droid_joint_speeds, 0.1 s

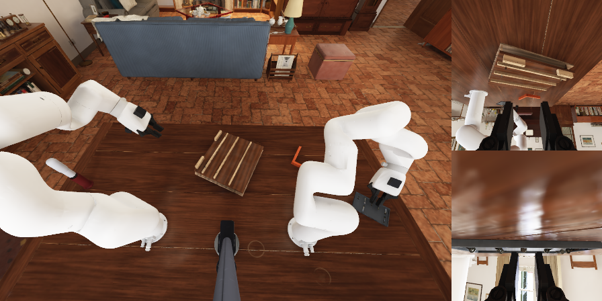R joints -9 60 -58 102 17 85 131, 200 -701 36, -67 36 -64, -48 -88 0, 18. L joints 24 -20 -42 134 26 74 65, 414 328 250, 0 -64 -77, 100 0 0, 30. Camera -87 2 799, 59 2 -81, 3 -100 0

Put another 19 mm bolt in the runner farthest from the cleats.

[0.02, 0.00, 0.01, 0.03, 0.02, -0.02, 0.02, 0.80, 0.00, 0.00, 0.00, 0.00, 0.00, 0.00, 0.00, 0.67]
